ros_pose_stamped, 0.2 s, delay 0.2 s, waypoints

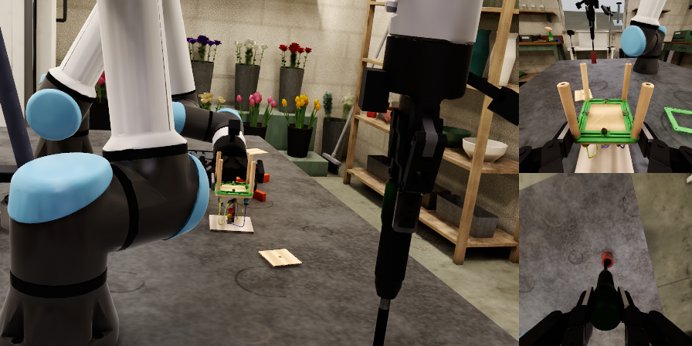R 371 -678 276, 0 0 -100, -33 -94 0, 34. L 392 6 81, -17 -95 -26, -99 17 0, 74. Camera 67 -1169 439, 30 92 -26, 95 -28 10
right_pose: {position: {x: 0.3715, y: -0.6778, z: 0.2756}, orientation: {x: 0.986, y: -0.167, z: 0.001, w: 0.000}}
right_gripper: {position: 0.0342}
left_pose: {position: {x: 0.3917, y: 0.0056, z: 0.0811}, orientation: {x: 0.511, y: -0.608, z: 0.392, w: 0.466}}
left_gripper: {position: 0.0739}

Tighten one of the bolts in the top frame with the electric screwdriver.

right_pose: {position: {x: 0.3710, y: -0.6043, z: 0.3137}, orientation: {x: 0.997, y: -0.071, z: -0.002, w: -0.001}}
right_gripper: {position: 0.0244}
left_pose: {position: {x: 0.3919, y: 0.0063, z: 0.0814}, orientation: {x: 0.509, y: -0.607, z: 0.388, w: 0.471}}
left_gripper: {position: 0.0644}
